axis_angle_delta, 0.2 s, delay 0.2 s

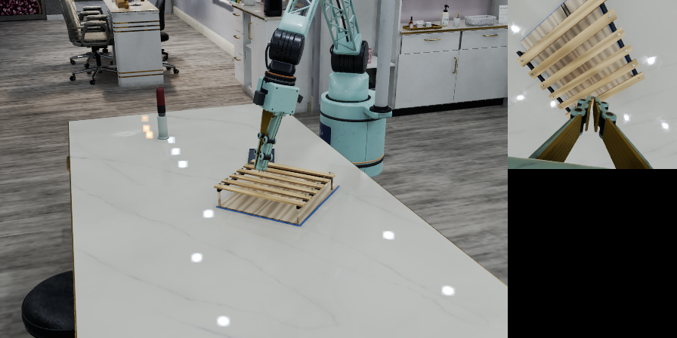R 655 766 152, 23 3 -97, -9 100 1, 5. Base. Camera 1115 2313 786, -25 -89 -38, -96 28 -1

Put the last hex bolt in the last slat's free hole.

position: -4.6 8.3 -1.0; rotation: -0.02 0.91 0.42 13.1; gripper: 0.0
